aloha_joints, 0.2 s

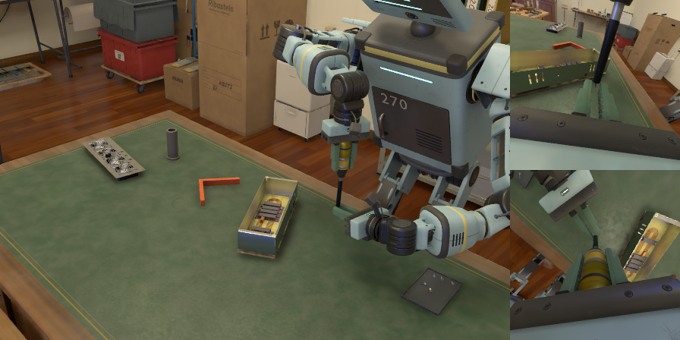R joints 128 3 -99 79 -75 83 11, 500 53 251, 2 3 -100, 89 -45 0, 32. L joints 63 30 -46 78 125 -70 93, 501 63 116, -16 -97 -18, -99 16 0, 12. Torso joints 426. Base. Camera 1550 775 918, -62 -62 -48, -71 70 2
[1.092, 0.525, -0.809, 1.355, 2.186, -1.213, 1.623, 0.11, 2.243, 0.054, -1.720, 1.372, -1.311, 1.455, 0.189, 0.29, 0.426, 0.000, 0.000, 0.000]

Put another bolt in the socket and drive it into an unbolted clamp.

[1.091, 0.525, -0.809, 1.356, 2.185, -1.213, 1.624, 0.11, 2.247, 0.054, -1.717, 1.370, -1.307, 1.460, 0.187, 0.00, 0.426, 0.000, 0.000, 0.000]
